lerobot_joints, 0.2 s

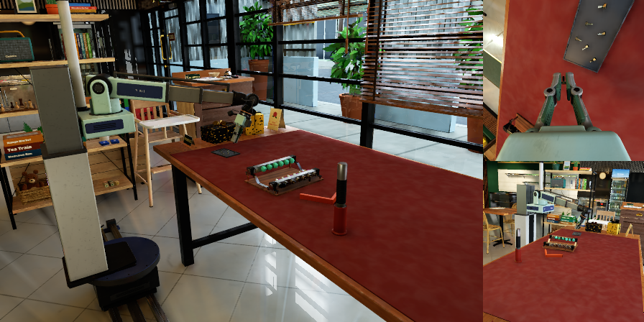R joints 20 81 143 142 -5 -108 43, 637 -237 96, -46 7 -89, 80 46 -38, 8. Torso joints 685. Base. Camera -262 -1909 593, 46 83 -31, 87 -50 -4
{"j1.pos": 20.2, "j2.pos": 81.0, "j3.pos": 143.3, "j4.pos": 142.0, "j5.pos": -5.3, "j6.pos": -108.2, "j7.pos": 42.7, "grip.pos": 9, "t1.pos": 685.0, "forward.pos": 0.0, "left.pos": 0.0, "turn_left.pos": 0.0}

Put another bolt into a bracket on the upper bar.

{"j1.pos": 21.1, "j2.pos": 81.8, "j3.pos": 153.2, "j4.pos": 152.0, "j5.pos": -11.6, "j6.pos": -105.5, "j7.pos": 50.4, "grip.pos": 0, "t1.pos": 685.0, "forward.pos": 0.1, "left.pos": -0.1, "turn_left.pos": 0.0}
